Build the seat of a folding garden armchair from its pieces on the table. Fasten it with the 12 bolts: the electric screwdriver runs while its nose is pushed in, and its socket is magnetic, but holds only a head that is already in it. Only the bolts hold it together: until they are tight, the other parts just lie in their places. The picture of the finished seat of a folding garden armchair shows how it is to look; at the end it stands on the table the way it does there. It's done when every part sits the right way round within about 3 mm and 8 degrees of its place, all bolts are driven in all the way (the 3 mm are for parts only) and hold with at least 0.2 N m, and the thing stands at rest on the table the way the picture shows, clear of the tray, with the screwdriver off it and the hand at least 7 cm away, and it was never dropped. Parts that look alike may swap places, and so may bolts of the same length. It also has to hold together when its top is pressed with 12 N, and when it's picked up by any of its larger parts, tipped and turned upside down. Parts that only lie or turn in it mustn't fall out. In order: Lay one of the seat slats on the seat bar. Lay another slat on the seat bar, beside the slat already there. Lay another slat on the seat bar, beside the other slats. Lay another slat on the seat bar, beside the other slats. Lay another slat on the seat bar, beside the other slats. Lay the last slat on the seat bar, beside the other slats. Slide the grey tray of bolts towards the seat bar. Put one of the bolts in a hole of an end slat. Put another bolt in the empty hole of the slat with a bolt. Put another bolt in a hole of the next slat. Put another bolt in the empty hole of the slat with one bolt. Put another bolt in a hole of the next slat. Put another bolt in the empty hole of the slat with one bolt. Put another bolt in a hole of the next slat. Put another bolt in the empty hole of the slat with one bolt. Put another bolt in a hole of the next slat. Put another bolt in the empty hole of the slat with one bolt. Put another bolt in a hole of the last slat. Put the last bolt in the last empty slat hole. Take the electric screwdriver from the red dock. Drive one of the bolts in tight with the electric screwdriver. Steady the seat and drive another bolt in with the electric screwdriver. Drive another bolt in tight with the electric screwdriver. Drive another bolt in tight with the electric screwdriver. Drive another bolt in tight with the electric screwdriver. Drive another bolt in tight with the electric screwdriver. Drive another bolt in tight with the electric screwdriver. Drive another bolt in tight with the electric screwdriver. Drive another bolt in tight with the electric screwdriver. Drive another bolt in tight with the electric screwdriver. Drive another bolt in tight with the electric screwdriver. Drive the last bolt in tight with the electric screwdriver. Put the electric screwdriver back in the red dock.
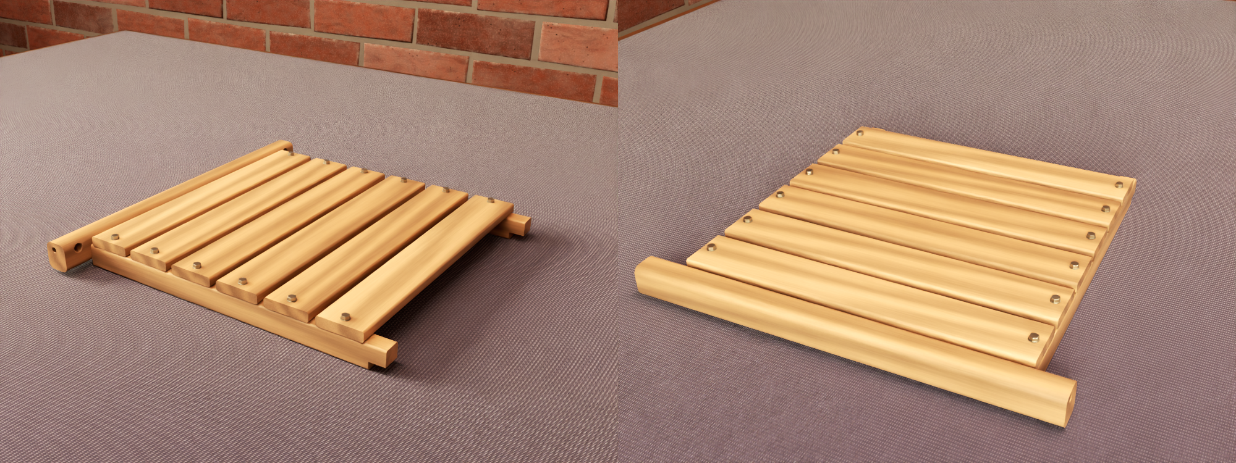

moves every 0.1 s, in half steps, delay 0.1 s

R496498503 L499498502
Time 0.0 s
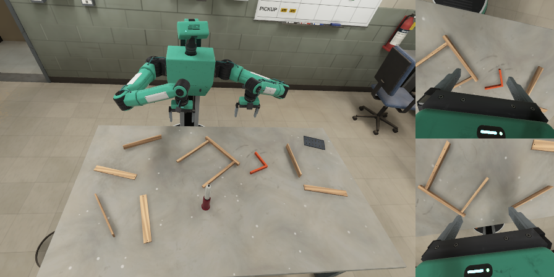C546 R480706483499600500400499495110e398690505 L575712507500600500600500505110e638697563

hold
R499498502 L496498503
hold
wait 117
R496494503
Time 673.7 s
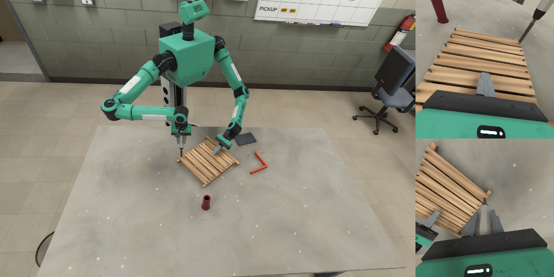C546 R479738470499600500400499495027e388691483 L530770477439556444432500573000e584734598

R501504503
hold
R502506501
hold
hold
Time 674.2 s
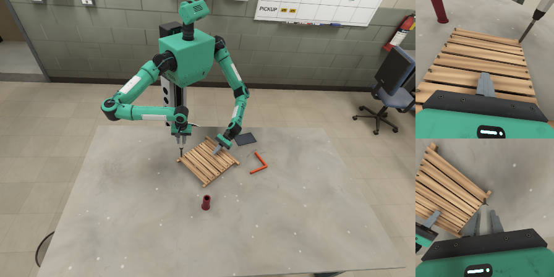C546 R479738470499600500400499495027e389691483 L530770477439556444432500573000e584734598

hold
hold
hold
hold
hold
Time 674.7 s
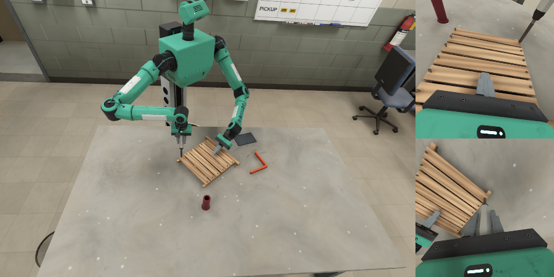C546 R479738470499600500400499495027e389691483 L530770477439556444432500573000e584734598

hold
R500506500
hold
hold
hold
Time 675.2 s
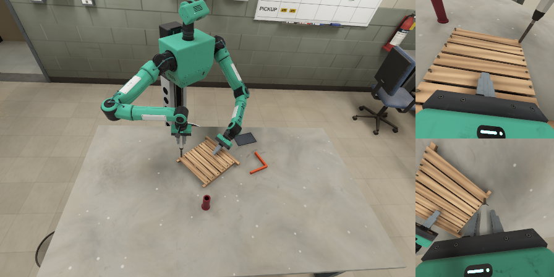C546 R479738470499600500400499495027e388691483 L530770477439556444432500573000e584734598

hold
hold
hold
hold
hold
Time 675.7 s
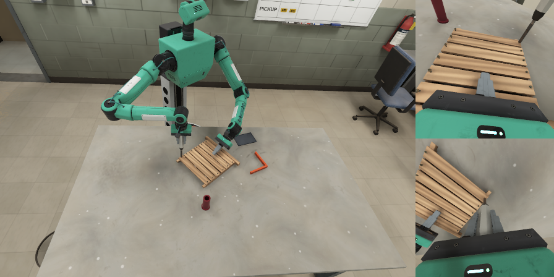C546 R479738470499600500400499495027e388691483 L530770477439556444432500573000e584734598

hold
hold
R501504503
hold
hold
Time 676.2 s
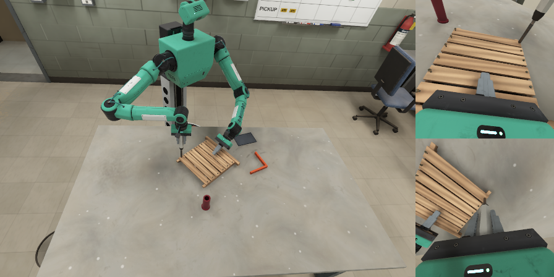C546 R479738470499600499400499495027e388691483 L530770477439556444432500573000e584734598

R500506500
hold
hold
hold
hold
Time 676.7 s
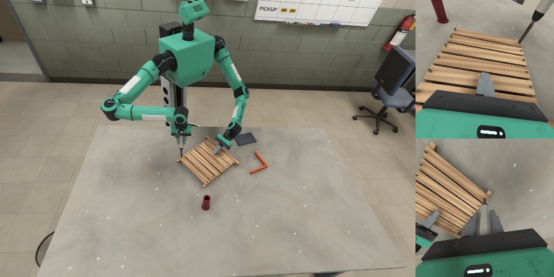C546 R479739470499600500400499495027e388691483 L530770477439556444432500573000e584734598

hold
hold
hold
hold
hold
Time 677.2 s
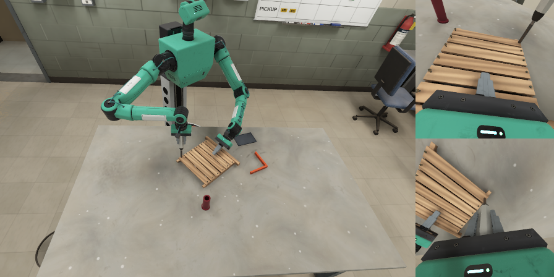C546 R479739470499600500400499495027e388691483 L530770477439556444432500573000e584734598

Re504522502
hold
R502508501
hold
L500514504
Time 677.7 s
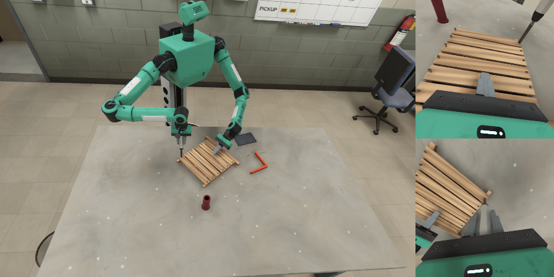C546 R479739470499600500400499495027e389694483 L530770477439556444432500573000e585735598

R499506502
R499508502 L500516504
hold
hold
R502508501
